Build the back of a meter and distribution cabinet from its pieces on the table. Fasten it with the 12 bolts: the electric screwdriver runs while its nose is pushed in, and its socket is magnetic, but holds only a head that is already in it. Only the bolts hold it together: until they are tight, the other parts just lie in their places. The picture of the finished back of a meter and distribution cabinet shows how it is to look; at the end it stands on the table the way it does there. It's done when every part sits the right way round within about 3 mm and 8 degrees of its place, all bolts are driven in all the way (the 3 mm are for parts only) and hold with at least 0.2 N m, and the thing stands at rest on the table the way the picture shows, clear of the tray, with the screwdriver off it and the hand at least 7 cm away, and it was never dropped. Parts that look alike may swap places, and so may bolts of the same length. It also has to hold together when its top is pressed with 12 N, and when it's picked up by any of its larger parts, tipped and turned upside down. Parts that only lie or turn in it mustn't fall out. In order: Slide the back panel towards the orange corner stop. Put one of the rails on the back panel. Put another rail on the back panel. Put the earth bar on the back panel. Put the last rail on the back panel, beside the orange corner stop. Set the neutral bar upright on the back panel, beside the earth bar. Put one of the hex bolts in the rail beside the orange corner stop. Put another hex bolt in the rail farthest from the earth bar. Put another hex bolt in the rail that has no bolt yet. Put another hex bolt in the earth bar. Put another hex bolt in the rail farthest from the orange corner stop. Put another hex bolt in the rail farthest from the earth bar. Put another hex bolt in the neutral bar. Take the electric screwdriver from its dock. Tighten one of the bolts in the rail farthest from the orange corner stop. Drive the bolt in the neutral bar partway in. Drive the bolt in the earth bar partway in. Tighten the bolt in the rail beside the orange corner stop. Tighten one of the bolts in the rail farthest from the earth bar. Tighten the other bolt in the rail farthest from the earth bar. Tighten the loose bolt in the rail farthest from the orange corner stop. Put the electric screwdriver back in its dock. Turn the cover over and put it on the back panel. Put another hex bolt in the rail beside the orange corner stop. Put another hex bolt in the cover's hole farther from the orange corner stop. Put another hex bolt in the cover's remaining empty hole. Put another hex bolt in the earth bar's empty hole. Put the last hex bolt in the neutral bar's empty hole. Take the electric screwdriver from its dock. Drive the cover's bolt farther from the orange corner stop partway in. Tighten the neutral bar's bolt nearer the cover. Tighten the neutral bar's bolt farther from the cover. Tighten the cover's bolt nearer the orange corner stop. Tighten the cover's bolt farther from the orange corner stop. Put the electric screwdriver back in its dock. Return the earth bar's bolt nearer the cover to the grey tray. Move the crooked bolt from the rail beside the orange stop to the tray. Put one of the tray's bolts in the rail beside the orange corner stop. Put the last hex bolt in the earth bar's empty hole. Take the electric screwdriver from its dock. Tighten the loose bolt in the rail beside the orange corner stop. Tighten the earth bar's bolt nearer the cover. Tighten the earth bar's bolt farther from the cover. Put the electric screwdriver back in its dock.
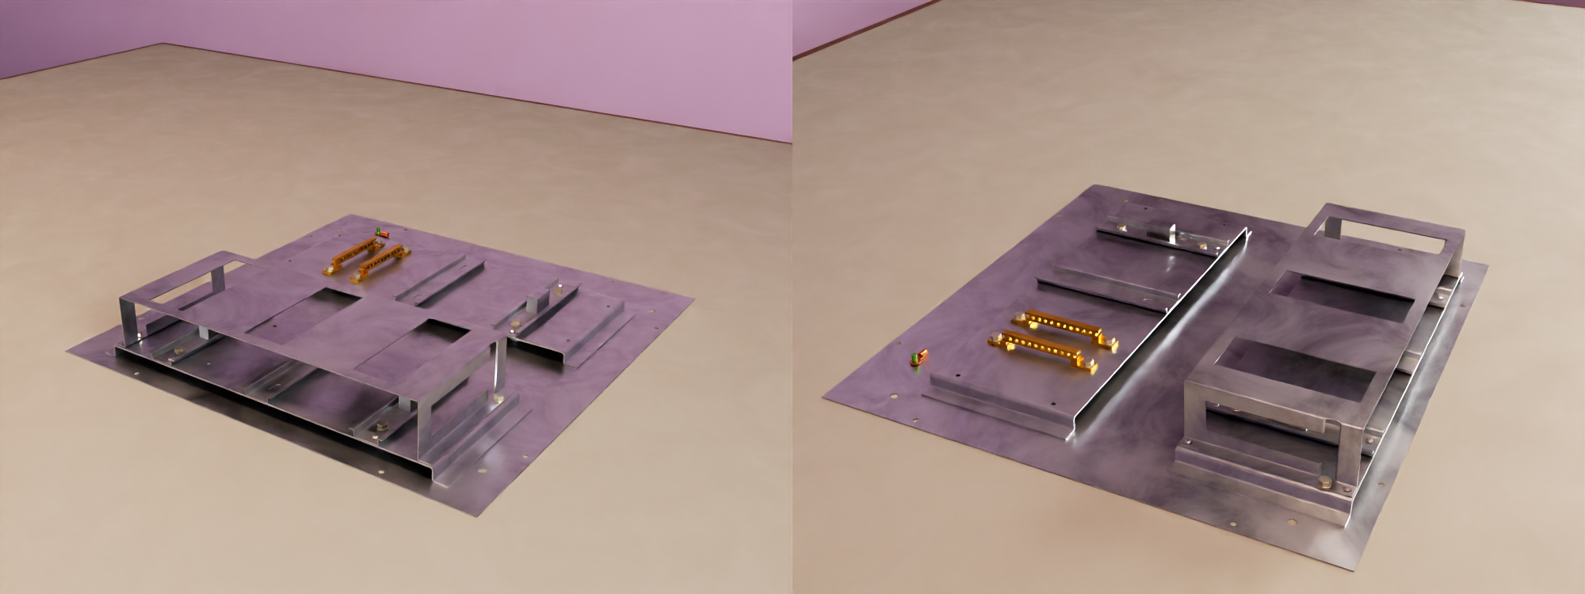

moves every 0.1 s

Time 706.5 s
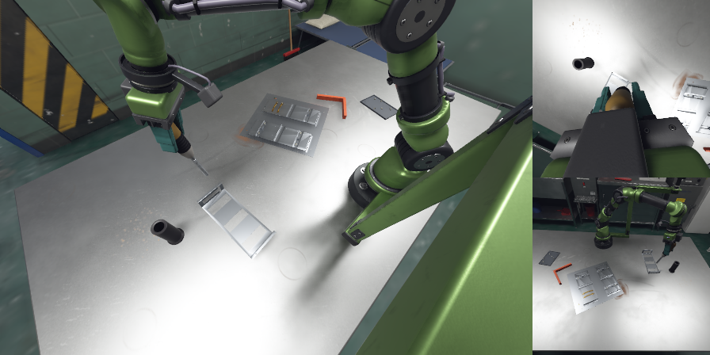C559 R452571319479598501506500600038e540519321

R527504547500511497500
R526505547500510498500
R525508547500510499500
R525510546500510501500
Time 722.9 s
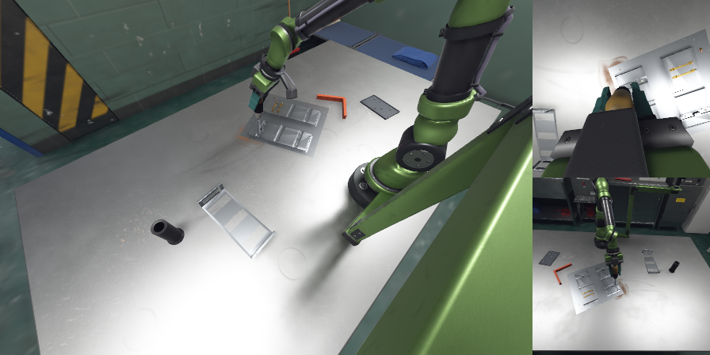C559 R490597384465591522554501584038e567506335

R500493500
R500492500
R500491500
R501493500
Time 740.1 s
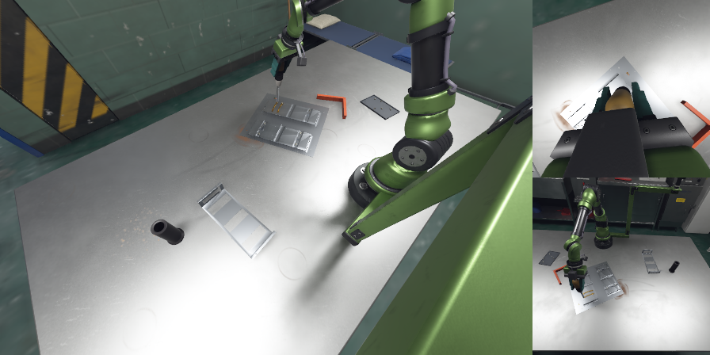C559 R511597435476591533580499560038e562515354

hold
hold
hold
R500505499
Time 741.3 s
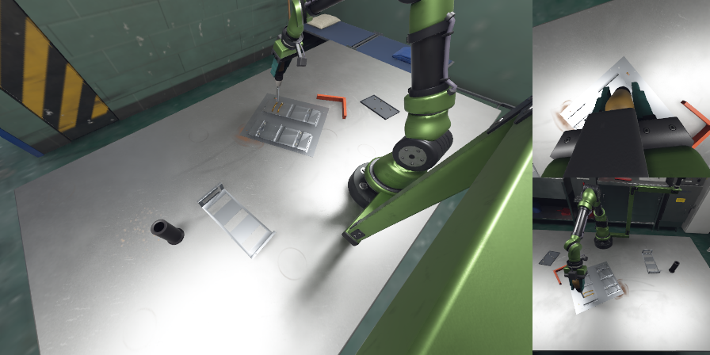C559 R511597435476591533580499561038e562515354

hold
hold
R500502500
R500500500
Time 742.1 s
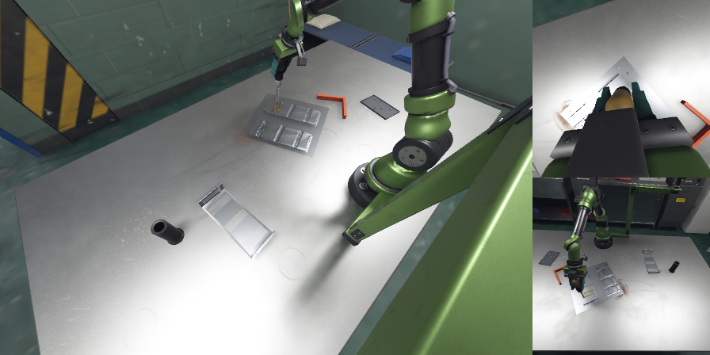C559 R511597435476591533580499560038e562515354

hold
R500496500
hold
R500496500
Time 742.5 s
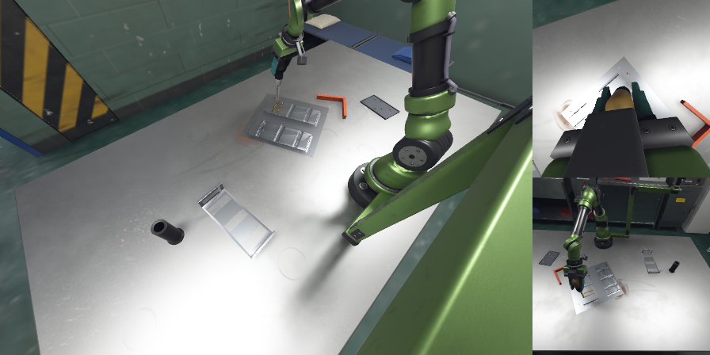C559 R511596435476591533580499560038e562515354

R500497500
R500494500
R500492500
R500491499
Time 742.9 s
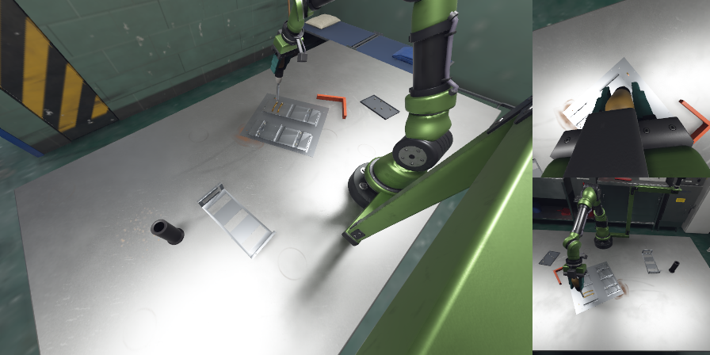C559 R511594435476591533580499560038e563514353

R501493499
R501496500
hold
R500499500
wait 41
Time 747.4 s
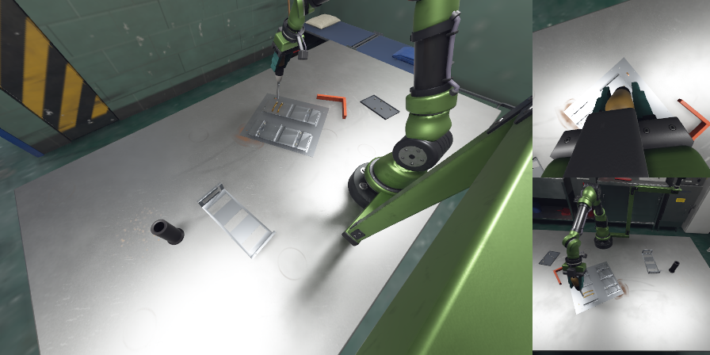C559 R511592435476591533580499560038e563514353

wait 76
R502499499500497500500
R504499498500494500500
R506500497500489500500
R508501496500485500500
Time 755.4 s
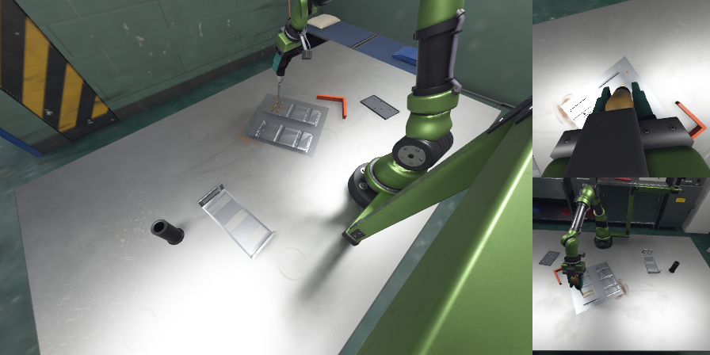C559 R513592434473591531573499568038e566513353

R507503497500487500500
R505505498500492500500
R502504499
R501501500
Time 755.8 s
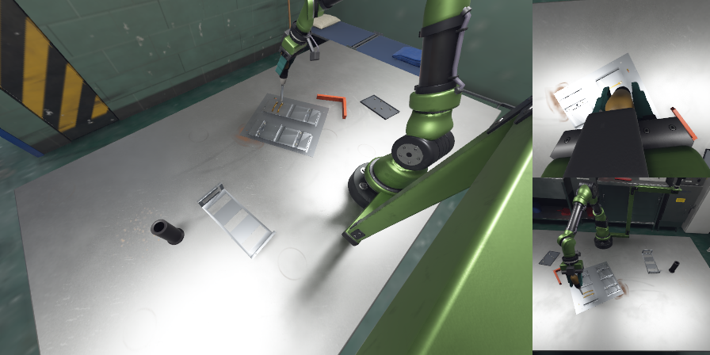C559 R515594433469591527564499577038e569513355

hold
hold
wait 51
R500499500500499500500
R501500499500497500500
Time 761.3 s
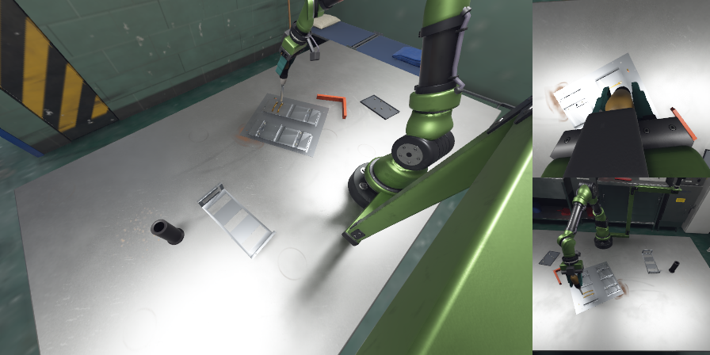C559 R515594433469591526563499578038e569513355

R503500498501495500500
R503501497501496500500
R502502498500497500500
hold
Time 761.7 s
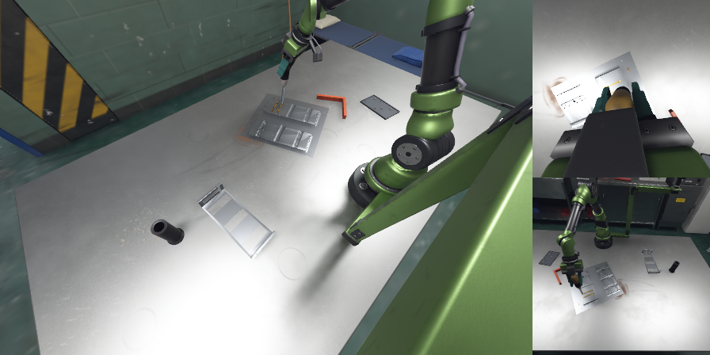C559 R516595432467591525558498581038e570513355

hold
R500500500
hold
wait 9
R500500500
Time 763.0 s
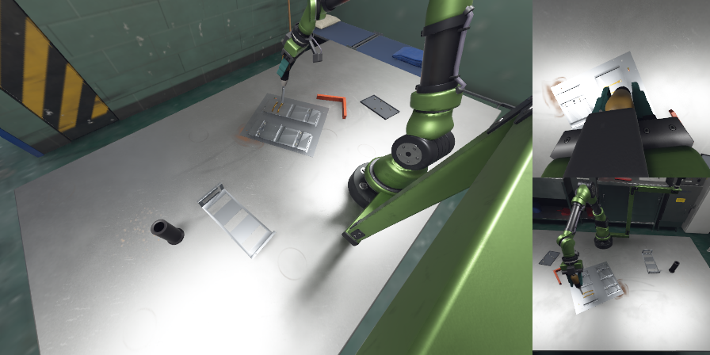C559 R516596432467591525558498581038e570513355

hold
R500500500
R501500500
hold
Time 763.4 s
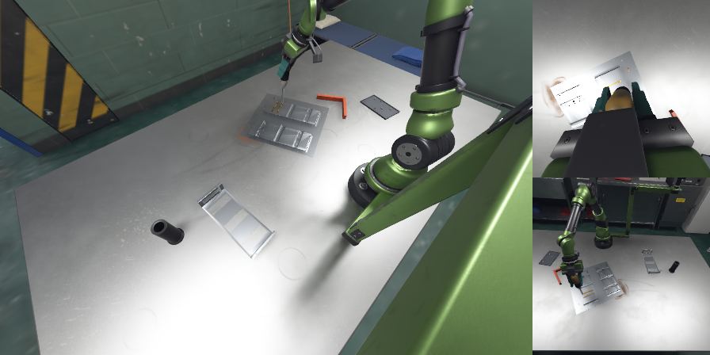C559 R516596432467591525558499581038e570513356

R501500500
R501500499
hold
hold
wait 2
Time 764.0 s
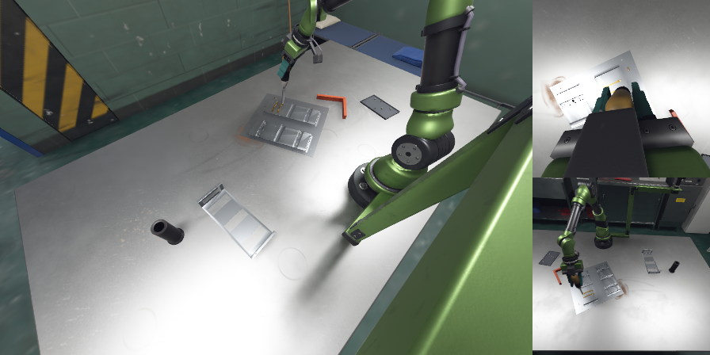C559 R516596432467591525558498581038e570513355

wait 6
R500500500
R500502500
R500503500
R500505500
R500506500
R500505500
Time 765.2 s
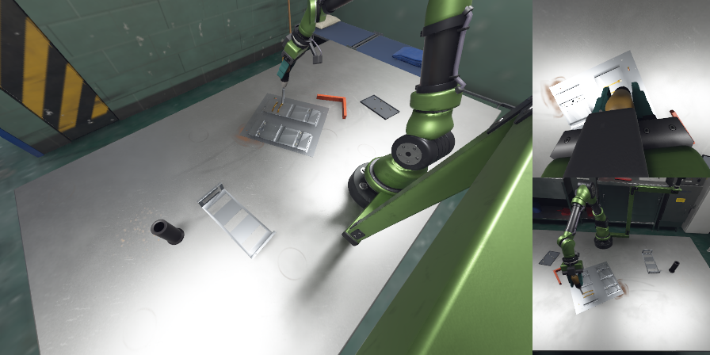C559 R516597432467591525558499581037e570513356

hold
hold
hold
hold
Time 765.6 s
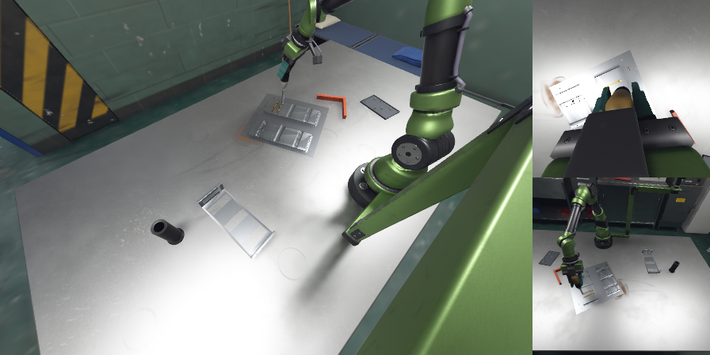C559 R516597432467591525558499581037e570513356

R500505501
hold
R500504500
hold
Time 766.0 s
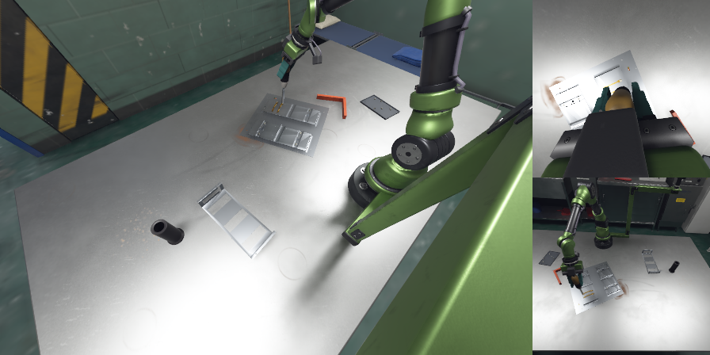C559 R516597432467591525558499581037e570513356

hold
hold
hold
hold
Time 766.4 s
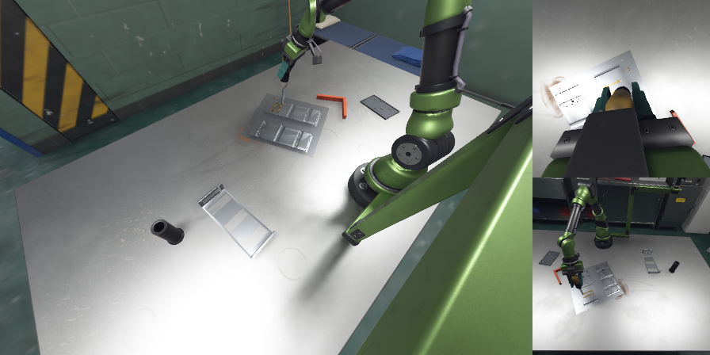C559 R516597432467591525558499581037e570513356

hold
hold
R500503500
R500501500
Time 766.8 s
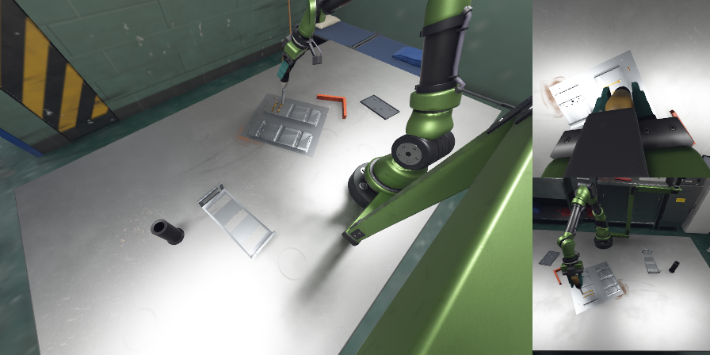C559 R516597432467591525558499581037e570513356

R500500500
R500499500
R500498500
hold
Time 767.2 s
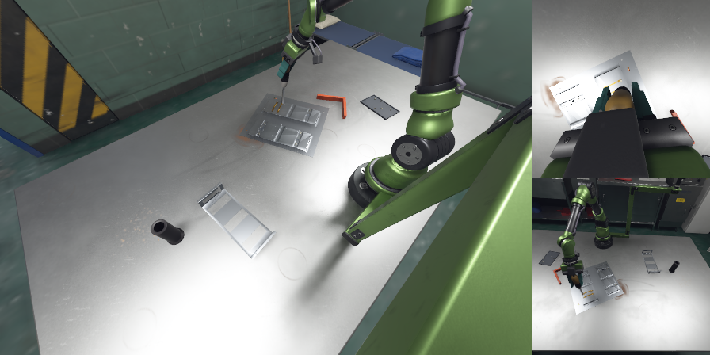C559 R516597432467591525558499581037e570513356

hold
R500497500
R500496500
R500495500
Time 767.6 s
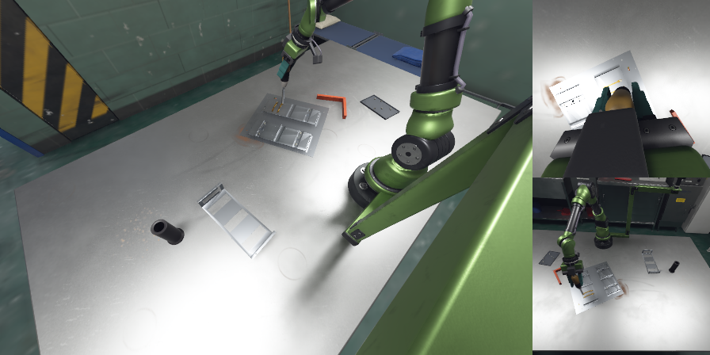C559 R516597432467591525558498581037e570513356

R501496500
R501496500
R500495500
R500493500
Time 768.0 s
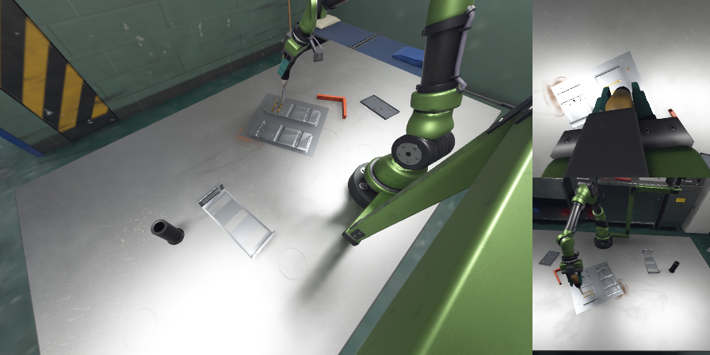C559 R516595432467591525558498581037e571512355

R500492500
R500492501
R500495500
hold
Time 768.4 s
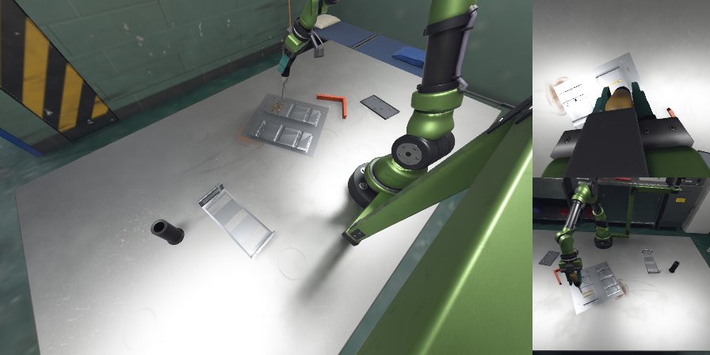C559 R516592432467591525558498581037e571512354

R500499500
hold
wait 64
R502499499
R506498497500499500500
